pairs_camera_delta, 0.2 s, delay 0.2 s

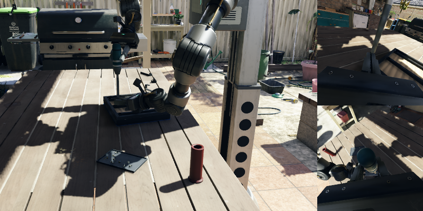R -168 -191 1232, -27 85 -46, -94 -13 31, 36. L -173 -15 1297, -86 3 52, 49 -29 82, 2. Base. Camera 543, 2 -94 -34

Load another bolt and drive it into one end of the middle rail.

R: position x=+0 y=+0 z=+1 rotation rx=-0.1 ry=+0.0 rz=+0.0 grip=-36 | L: position x=+0 y=+0 z=+0 grip=+3
